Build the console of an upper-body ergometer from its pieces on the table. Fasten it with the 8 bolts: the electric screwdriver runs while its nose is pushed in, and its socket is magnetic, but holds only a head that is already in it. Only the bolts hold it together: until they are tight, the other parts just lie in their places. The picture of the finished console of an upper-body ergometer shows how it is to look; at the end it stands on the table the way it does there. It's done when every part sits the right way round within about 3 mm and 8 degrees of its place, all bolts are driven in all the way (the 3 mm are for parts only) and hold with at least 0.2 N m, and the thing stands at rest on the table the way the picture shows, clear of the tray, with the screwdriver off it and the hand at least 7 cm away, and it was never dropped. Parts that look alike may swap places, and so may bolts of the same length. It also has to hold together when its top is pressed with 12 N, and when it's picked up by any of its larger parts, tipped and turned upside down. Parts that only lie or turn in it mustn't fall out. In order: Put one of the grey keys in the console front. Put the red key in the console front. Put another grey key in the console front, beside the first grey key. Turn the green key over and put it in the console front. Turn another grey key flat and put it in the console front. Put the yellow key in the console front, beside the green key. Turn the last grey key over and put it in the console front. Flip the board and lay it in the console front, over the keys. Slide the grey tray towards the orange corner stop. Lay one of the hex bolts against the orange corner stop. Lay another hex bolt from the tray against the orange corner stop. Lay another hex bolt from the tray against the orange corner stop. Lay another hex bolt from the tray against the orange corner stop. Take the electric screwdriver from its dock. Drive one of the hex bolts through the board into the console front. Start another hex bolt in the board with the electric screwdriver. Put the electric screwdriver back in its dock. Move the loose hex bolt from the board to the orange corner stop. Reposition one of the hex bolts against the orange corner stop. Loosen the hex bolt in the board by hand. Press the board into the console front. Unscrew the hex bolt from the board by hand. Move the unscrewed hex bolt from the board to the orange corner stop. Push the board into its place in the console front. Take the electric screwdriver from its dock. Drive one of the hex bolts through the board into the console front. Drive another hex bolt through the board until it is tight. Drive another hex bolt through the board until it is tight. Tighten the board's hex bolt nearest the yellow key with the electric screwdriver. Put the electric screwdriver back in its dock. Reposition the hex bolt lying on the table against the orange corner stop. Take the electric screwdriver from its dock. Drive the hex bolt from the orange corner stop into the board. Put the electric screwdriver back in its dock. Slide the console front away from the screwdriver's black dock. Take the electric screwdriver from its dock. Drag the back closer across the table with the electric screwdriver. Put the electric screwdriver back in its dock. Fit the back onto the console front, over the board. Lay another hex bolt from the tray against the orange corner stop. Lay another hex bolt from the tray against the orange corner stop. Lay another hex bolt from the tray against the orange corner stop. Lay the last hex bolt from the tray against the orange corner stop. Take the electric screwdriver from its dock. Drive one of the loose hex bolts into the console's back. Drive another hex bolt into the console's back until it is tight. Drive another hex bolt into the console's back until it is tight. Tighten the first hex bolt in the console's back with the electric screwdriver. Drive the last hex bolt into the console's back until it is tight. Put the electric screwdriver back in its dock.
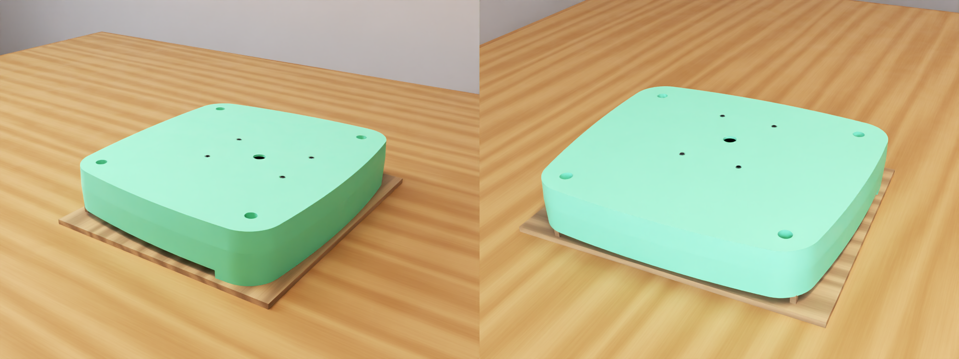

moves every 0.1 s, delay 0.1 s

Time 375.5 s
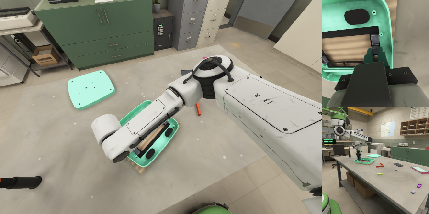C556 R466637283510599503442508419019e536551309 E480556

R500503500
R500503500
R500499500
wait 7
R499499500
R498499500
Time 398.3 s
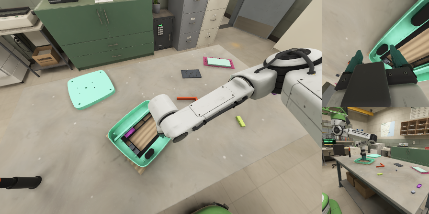C556 R519626297524597505403524495081e588545306 E480556

R549499512508522493500
R550500511509522493500
R551501511509522492500e529492486
R551500512509522493500
R551499513510521493500
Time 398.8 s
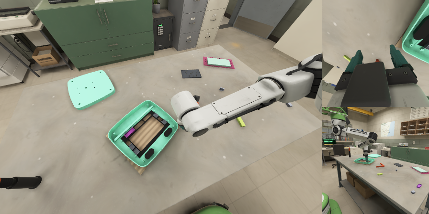C557 R545626304538592506413533537081e605541299 E480556

R550499513511521493500
R549499512512521493500
R549500512513520493500
R550501512513520493500
R550503513513520493500
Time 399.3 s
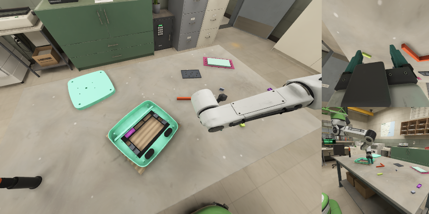C556 R562628307550586507436531570081e609541288 E480556

R550503512514519493500
R549504512515518493500
R549505512515518494500
R547506512515518494500
R544506511514517494500
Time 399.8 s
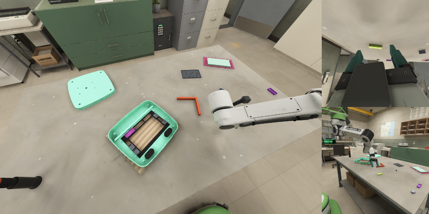C556 R591631314564577508471514595081e620543276 E480556

R535505509512513495500e507504491
R526504506509509496500
R514502503
R505501501501502499500
hold
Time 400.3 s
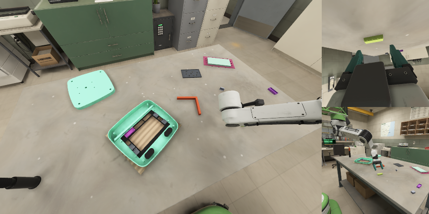C557 R611630320570571508488500599081e629542276 E480556

hold
hold
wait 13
R501502500500500500494
R504509500
R506515499
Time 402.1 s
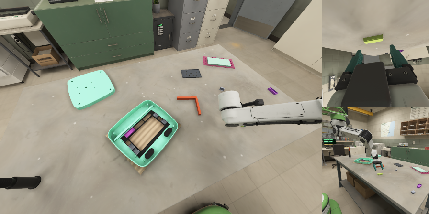C556 R611631320570571508489500599081e629543276 E480556

R507517499500499501504
R507516500
R506513500
R504510500
R504507500
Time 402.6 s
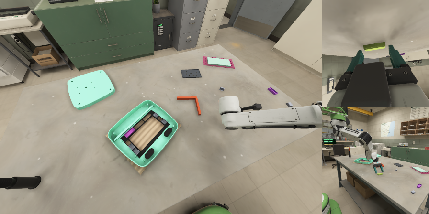C556 R615639320570571508488500599075e629547275 E480556

R503506500
hold
R500501500
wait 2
R500499500500500500478
hold
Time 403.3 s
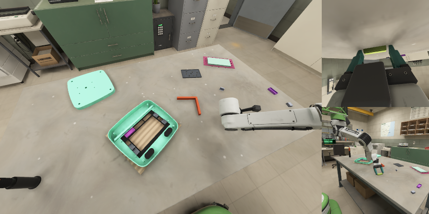C556 R616641320570571508488500599075e629547274 E480556

hold
hold
hold
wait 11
R500498500
R500489499500500501500
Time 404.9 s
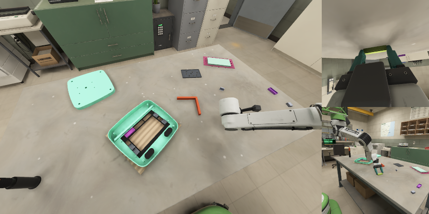C556 R616641320570571508488500599064e629547274 E480556

R501481499500500503500
R502485499499501510500
R501494499498501516500e517492474
R501498500498500518500e519501467
R501499500498500518500
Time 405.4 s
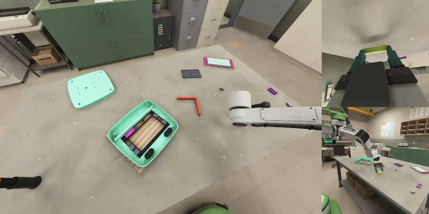C557 R616636320557582506489500599064e634543268 E480556

R501499500498500519500
R501497501498500519500
R501499500498500519500
R501500500498500519500
R501499500498500519500
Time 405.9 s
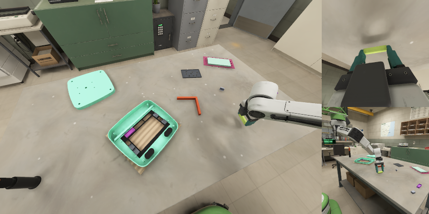C557 R617635320527596503489500599064e641540255 E480556

R500499500498500519500
R500499500498500519500
R500500500498500519500
R500500500498500519500
R500501500498500518500
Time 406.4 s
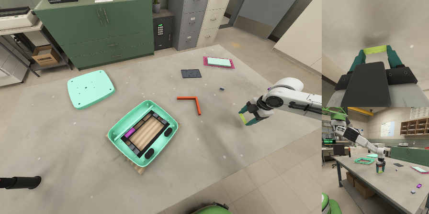C556 R617635320490599499488500599064e644541246 E480556

R500501500498500518500
R500502500498500519500e498511498
R501501500498500519500
R500501500498500519500
R500501499497500518500
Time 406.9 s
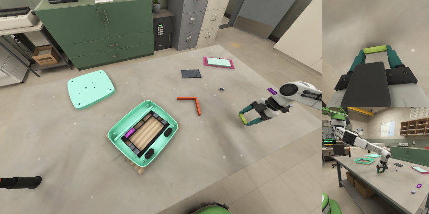C556 R617636321457590496489499599064e643548244 E480556

R501501499497500518500
R501501500498500518500
R501501500498500518500
R501504500498500514500
R501507500499500509500
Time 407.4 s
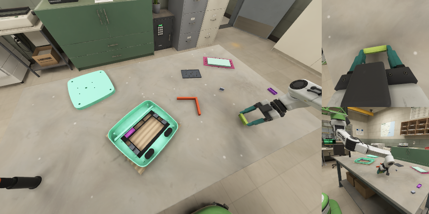C556 R617637321433574493489499599064e639557248 E480556

R500509500e494506508
R500509500
R500505500
hold
hold
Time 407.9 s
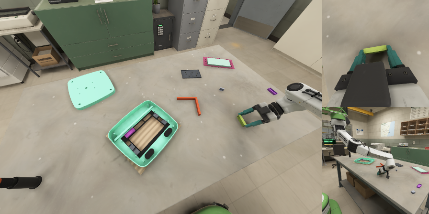C556 R618641321430571493489499599064e636561252 E480556

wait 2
R500501500
R500502500
R499504500
R500505500
R500504500
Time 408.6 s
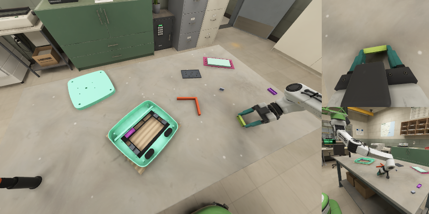C556 R617642321429570493489499599064e636562252 E480556

R500500500
hold
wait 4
R500500500500500500514
R500500500500500500511
hold
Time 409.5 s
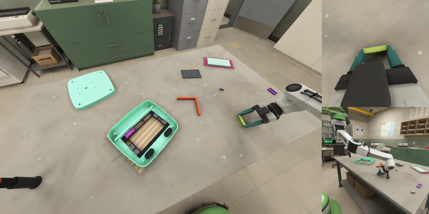C556 R617642321430571493489499599064e636562252 E480556

hold
hold
hold
hold
hold
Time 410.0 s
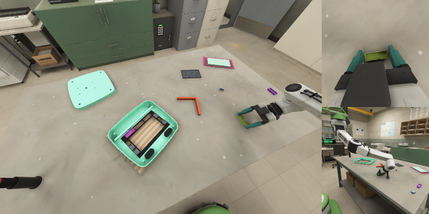C556 R617642321430571493489499599075e636562252 E480556

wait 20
R501496499500500500506
R504488500500500499500
R506482500501500495500
R503485500501500489500
R499492500502500483500
R496496500502500481500e512476488
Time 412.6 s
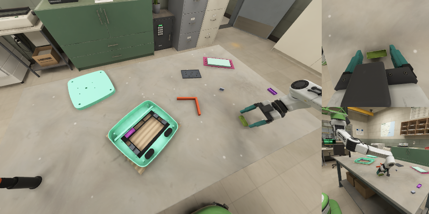C557 R619636321438578493489500599081e640555247 E480556

R495497500502500480500
R495497500502500480500
R496497499503500481500
R497497499503500481500
R496497500503500480500
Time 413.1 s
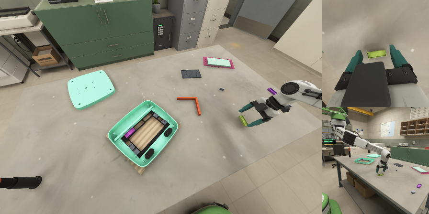C556 R617635320469595497489499599081e644544244 E480556

R495497500502500480500e500481510
R496498499502500480500
R497498499502500480500
R497499499502500480500
R497497500503500480500
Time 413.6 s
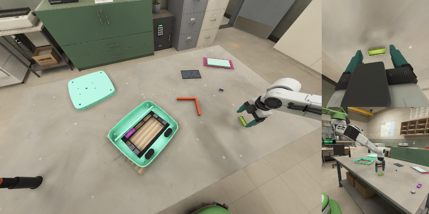C556 R608636317505600501489500599081e636540247 E480556

R496497500503500480500
R496498500502500480500
R496499500502500480500
R496499499502500481500
R496498498502500480500
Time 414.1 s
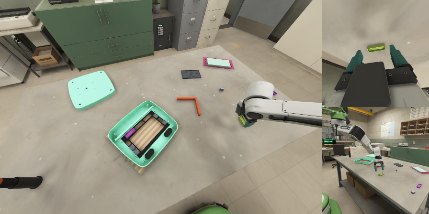C556 R606635317539592505489499599081e631541258 E480556

R496498499502500480500
R495498500502500481500
R496498500502500483500
R497497500501500486500e484506522
R498498500501500492500
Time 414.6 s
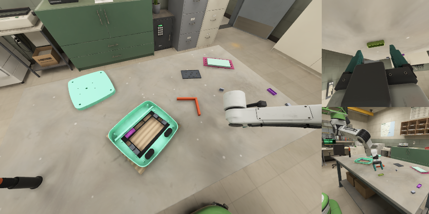C556 R604635317565576507489500599081e625545269 E480556

hold
hold
hold
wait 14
R502502500500500500494
R507507502
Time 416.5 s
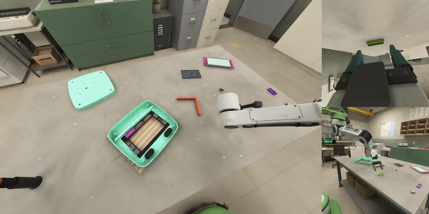C556 R604634317570571508489500599081e622545273 E480556

R512511503499501500500
R513513503499501500504
R512513502
R509511501
R506509500
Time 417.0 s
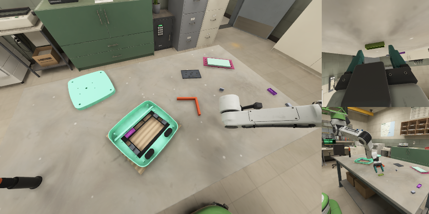C556 R610640318570571506490501600075e622548271 E480556

R505508500
R503506500
R502503500
hold
hold
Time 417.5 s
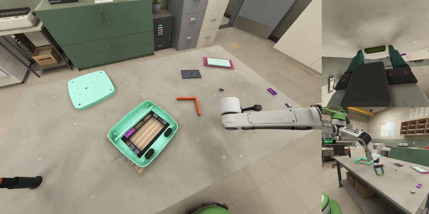C556 R611643318570571507490501600075e622549271 E480556

hold
R500499499500500500479
hold
R500500500
hold
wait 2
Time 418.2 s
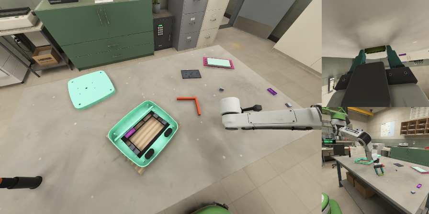C556 R611643318570571507490501600054e622549271 E480556

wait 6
R500499500500500500521
hold
hold
hold
hold
hold
